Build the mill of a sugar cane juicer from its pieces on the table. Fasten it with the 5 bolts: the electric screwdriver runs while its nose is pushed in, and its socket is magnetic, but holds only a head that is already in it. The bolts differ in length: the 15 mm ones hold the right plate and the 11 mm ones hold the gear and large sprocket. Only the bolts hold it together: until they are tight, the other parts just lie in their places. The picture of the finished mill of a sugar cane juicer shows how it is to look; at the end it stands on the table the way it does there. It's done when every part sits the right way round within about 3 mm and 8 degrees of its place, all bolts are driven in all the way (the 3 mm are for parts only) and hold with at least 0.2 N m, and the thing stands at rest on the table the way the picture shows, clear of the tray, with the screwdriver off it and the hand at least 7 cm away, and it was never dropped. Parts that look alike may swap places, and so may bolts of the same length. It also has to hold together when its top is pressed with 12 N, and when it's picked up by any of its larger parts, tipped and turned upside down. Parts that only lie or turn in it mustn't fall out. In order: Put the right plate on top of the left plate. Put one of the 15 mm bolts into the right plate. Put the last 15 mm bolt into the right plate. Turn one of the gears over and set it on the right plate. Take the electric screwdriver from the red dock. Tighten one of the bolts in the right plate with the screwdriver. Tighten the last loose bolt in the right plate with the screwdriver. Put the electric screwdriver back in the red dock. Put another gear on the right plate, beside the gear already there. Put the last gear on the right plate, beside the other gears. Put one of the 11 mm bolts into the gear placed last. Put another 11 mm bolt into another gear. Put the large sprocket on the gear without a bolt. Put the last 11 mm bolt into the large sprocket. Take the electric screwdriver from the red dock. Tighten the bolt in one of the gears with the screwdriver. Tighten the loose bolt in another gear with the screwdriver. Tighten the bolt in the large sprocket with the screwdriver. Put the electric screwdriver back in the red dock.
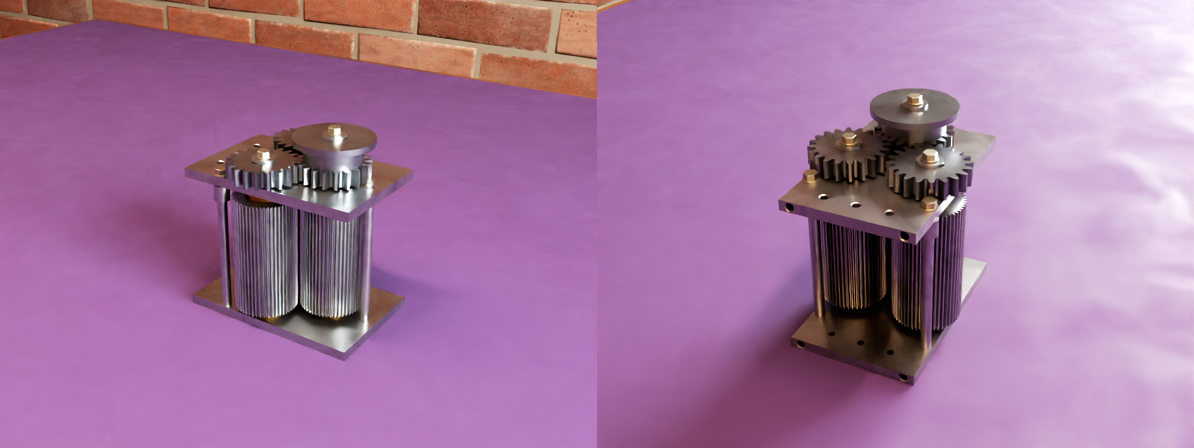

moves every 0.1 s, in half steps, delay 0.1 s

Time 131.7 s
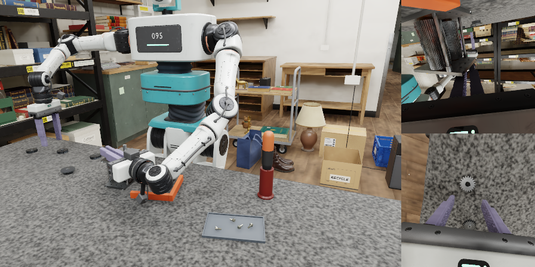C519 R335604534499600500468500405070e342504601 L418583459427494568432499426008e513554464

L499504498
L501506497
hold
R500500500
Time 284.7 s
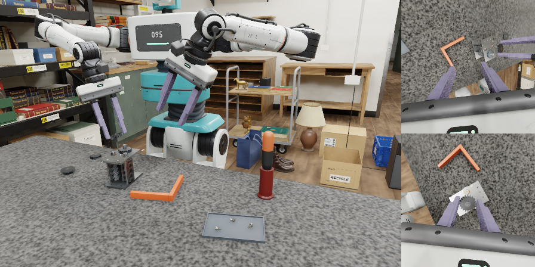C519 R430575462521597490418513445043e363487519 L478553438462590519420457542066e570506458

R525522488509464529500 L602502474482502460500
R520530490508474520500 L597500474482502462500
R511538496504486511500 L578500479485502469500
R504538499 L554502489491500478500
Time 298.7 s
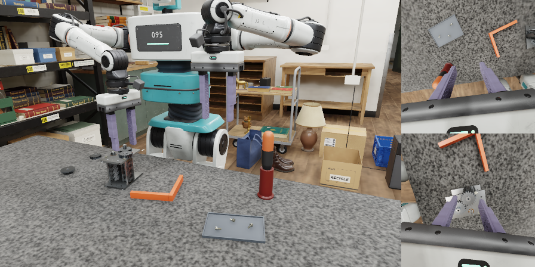C519 R433582461498600500437499422063e381489506 L508553430501600500412501547060e574502461

R443482547502484499504
R435500552502480499500
R432510551502478499500e440492550
R432516551502480499500 Le500496500
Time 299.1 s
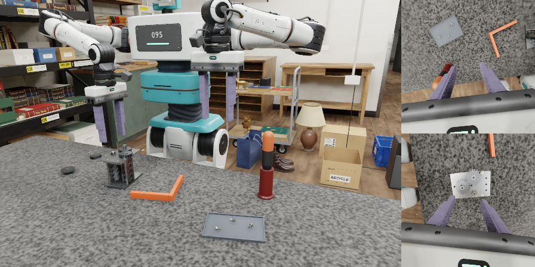C519 R421579471499600500448499415067e368485514 L508553430501600500412501547060e574502461

R432520551503480501503
R432524551501480502500
R435530552500480500500
R435532552502480499500
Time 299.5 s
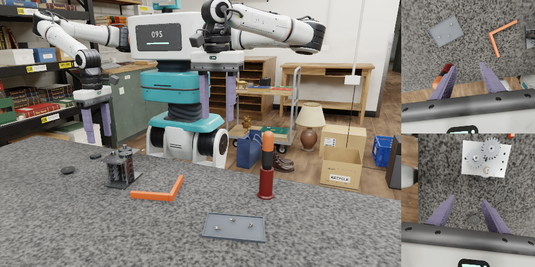C519 R406583482499600500461499408070e356485526 L508553430501600500412501547060e574502461

R433534553503480501500
R432536556501480502500
R433536557500480500500
R430536556500480500500
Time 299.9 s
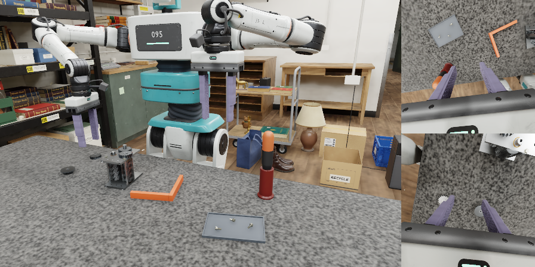C519 R391591494499600500476500403070e346489541 L508553430501600500412501547060e574502461

R427538555501480502500e469532584
R427538555503480501500 Le500500500
R432536556502480499500e481538585
R444526544500484500500 L500500500
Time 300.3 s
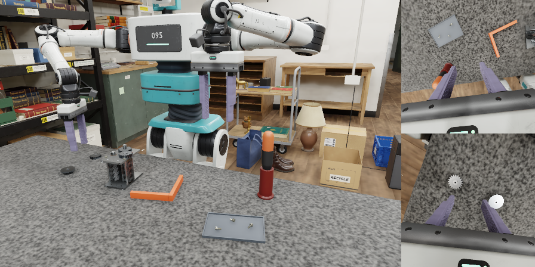C519 R375599505499600500492500400070e340495559 L508552430501600500412501547060e574503461

R460522534501488502500
R477510513
hold
hold
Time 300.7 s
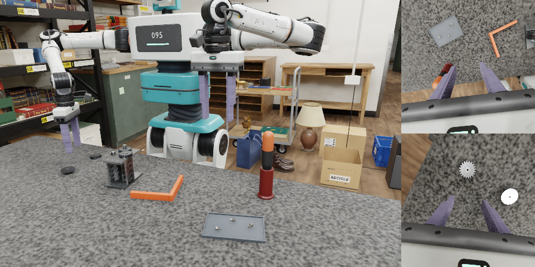C519 R367603511499600500499500400070e338499570 L508553430501600500412501547060e574503461

hold
hold
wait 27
R503500501500504500503
R512504504500516500500
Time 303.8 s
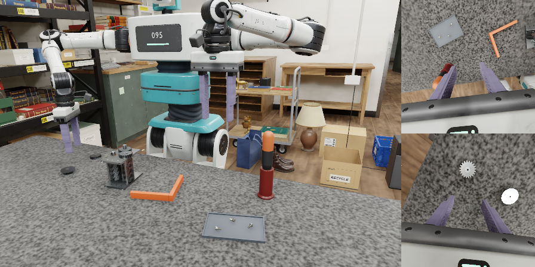C519 R367603511499600500499500400070e338499570 L508553430501600500412501547060e574503461

R522508506500532500496
R533510506500546500500
R539510506500556500490
R543512506500560500500
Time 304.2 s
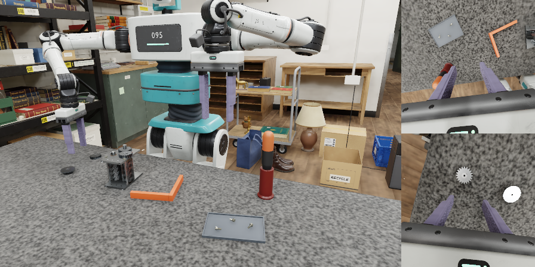C519 R372604513499600500477500403073e338501569 L508553430501600500412501547060e574503461

R543512506500560500487
R543512506500560500500
R539514506500556500500
R532516504499544498500
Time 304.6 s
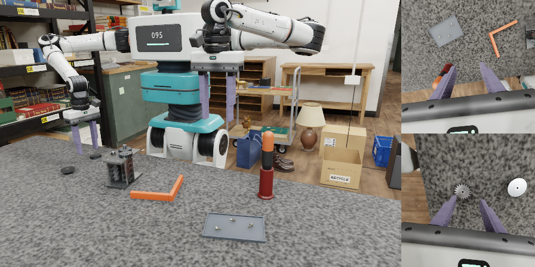C519 R382607514499600501436500423060e339504564 L508553430501600500412501547060e574503461

R522520502499532498500e502512484
R510528503500516500500 Le501496502
R503526501500504500503e503512492
R500516500
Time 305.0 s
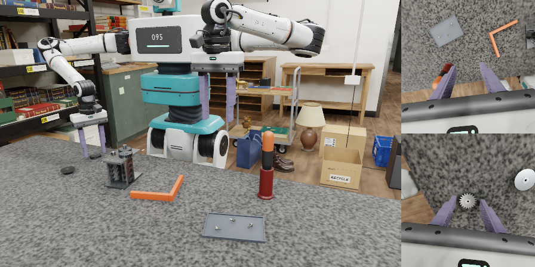C519 R387612515499600502419500441060e340507560 L508553430501600500412501547060e574503461

R501506502500500500470
hold
R500500500
hold
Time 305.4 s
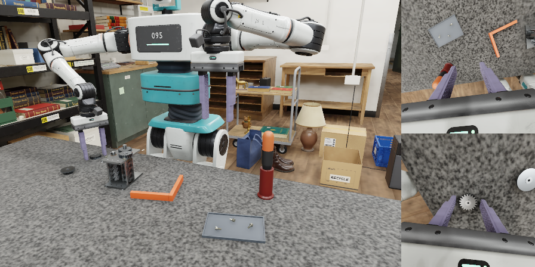C519 R388614515499600501419500441063e340509559 L508553430501600500412501547060e574503461

hold
hold
hold
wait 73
R500492500 L500506496500506500497
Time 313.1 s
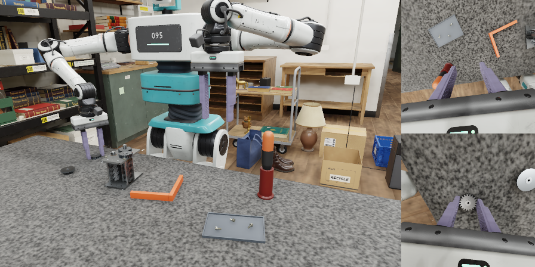C519 R388614515499600501419500441044e340509560 L508553430501600500412501547060e574503461

R500474500 L504518488500518500507
R504458494500506500500 L507532480500532500490
R508454488500514500500 L510544470500548500500
R517452478500524500500 L510552466498558501490
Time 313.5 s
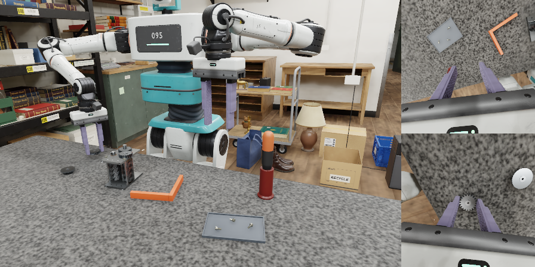C519 R388607514500600501417500444044e339507561 L509558427501600500422500562057e574504461

R524446464500536500500 L509556464498560501500
R530446456500546500500e510480455 L511558463500562500488e497506499
R531452453500550500500 L511556463500564500500
R533458452500552500500 L509556464498562501495
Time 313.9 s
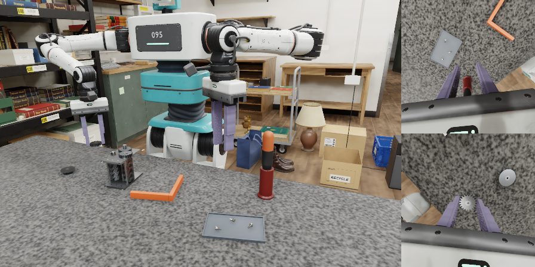C519 R394596506500600501405500470044e340503555 L511570418501600501458500591042e573506460

R533462452500554500500 L511556463498562501500
R534464452500554500500e521486446 L511556463498564501495
R534466452500554500500 L510554461498564501500
R535468449500552500500 L508554462498562501495
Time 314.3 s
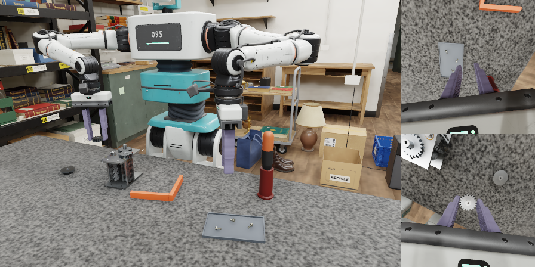C519 R402588496500600502401500511044e345501543 L512583410500600500505500600032e571509459

R534470450498552501500 L508554462498562501500
R534474452498552501500 L509556464497562499495
R533476454497552499500e530488456 L510556466498562501500e481512486
R534478456499552498500 L510552470498556501497
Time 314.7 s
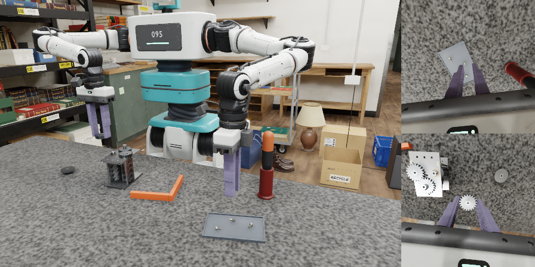C519 R410582484500600501413500549044e351499532 L514595403500600500550500587022e567513457

R533478454499552498500 L509540475498546501500
R535478453500550500500 L506534483498532501500
R533484454500550500500 L505534491499516498500
R533492452498550501500 L501526497499506498500
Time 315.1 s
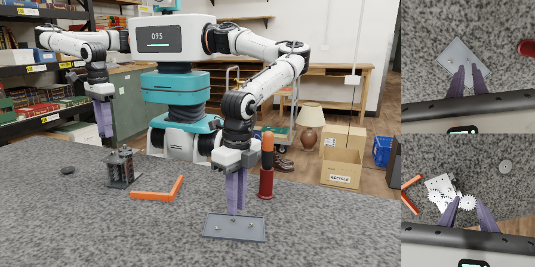C519 R417577474501600501438500578044e358497523 L515604398499600500573501568019e563516454

R531500453498550501500 L500514500498502501500
R527512459500546500500
R521528468499536498500
R515540479497524499500
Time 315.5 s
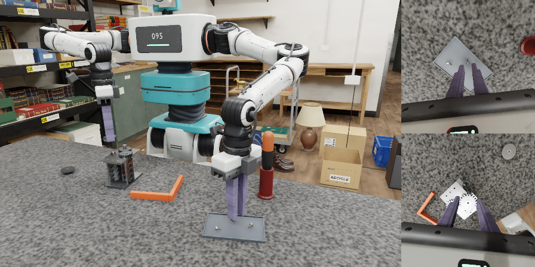C519 R423578464501600501470500595044e366497515 L515607398499600499575501567019e562518454

R507540491498512501500
R501530497
R500514500
hold
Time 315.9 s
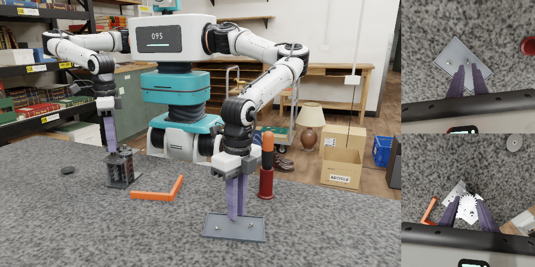C519 R425586461501600500478500597044e369502512 L515607398499600499575501567019e562518454

R500500500
hold
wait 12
R497500499498500505500
R495502498494502511500
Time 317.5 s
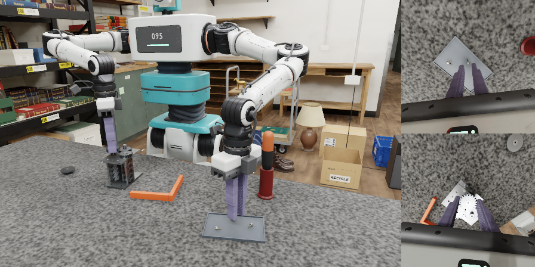C519 R425586461501600500478501597044e369502512 L515607398499600499575501567019e562518454

R497502497490500513500
R497504499491500510500
R498504501496500506500
hold
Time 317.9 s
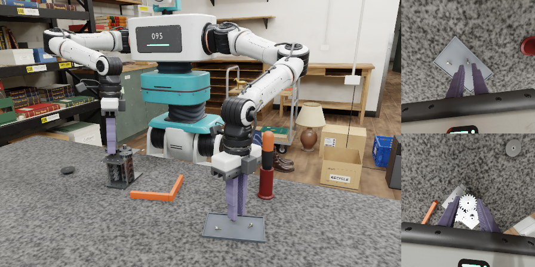C519 R424587461493600494478505597044e371501511 L515607398499600499575501567019e562518454

hold
R501502502
hold
R503502503502500499500
R503502503503498497500
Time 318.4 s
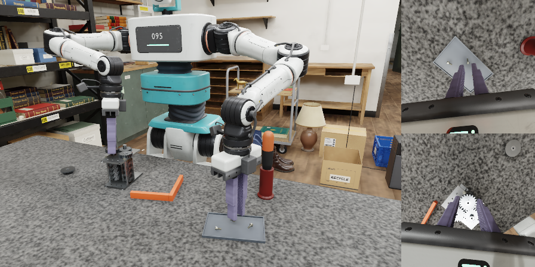C519 R424587461492599494478505597044e371501511 L515607398499600499575501567019e562518454

R501502502503498497500
R500502500503500497500
R501502497503500497500
R499502498502500495500
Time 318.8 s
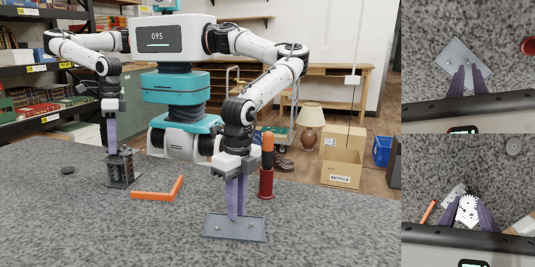C519 R424588462495600496477503597044e371501511 L515607398499600499575501567019e562518454

R499500498503500492500
R499502498505500491500
R499506498504500494500
R499508498503500497500
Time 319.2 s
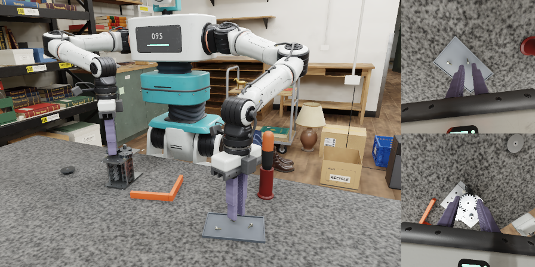C519 R424588462500600499477501597044e370503512 L515607398499600499575501567019e562518454

R499508498
R499506498
R499504498
R499504498
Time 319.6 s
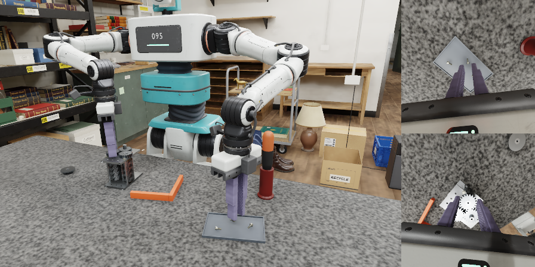C519 R424590462502600501477499597044e370504512 L515607398499600499575501567019e562518454

hold
R499502498
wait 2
R499502498498500501514
R499502498498500501508
hold
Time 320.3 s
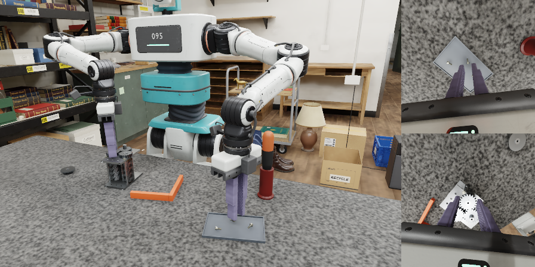C519 R424590462502600501477500597044e369504512 L515607398499600499575501567019e562518454

hold
hold
hold
hold
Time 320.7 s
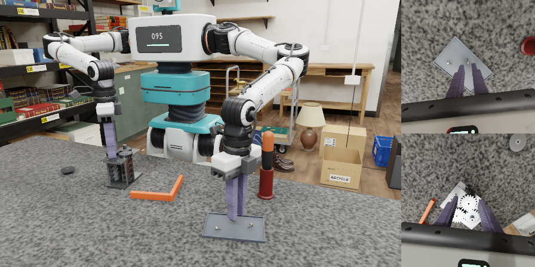C519 R424590461501600500477500597052e369504512 L515607398499600499575501567019e562518454

hold
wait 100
R500492500 L500504500
R500474500 L499514503
R495460504500496500505e495472504 L499520503
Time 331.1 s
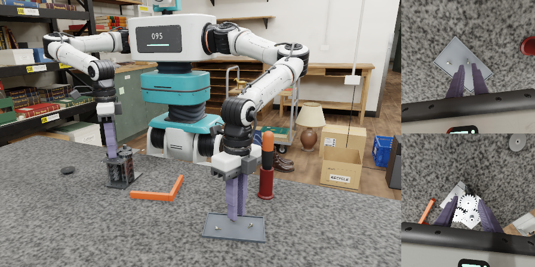C519 R424589461501600500477500597052e369504512 L515607398499600499575501567019e562518454

R486456512500490500500 L501522502e493508499
R469468524500480500507 L500520500
R452488537502470499500e457488537 L499514503
R442498543500464500513 L498504501e499500498
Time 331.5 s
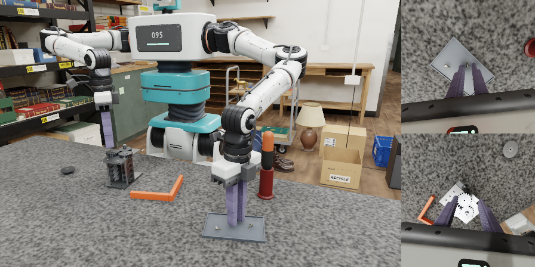C519 R421581465501600500469500595052e365500515 L515612398499600499575501567019e561519454

R433512553500458500500e446498559 L501504502
R430520556502456499503 L502502499500500500481e502506499
R431522554502456499500
R434532555501458502500
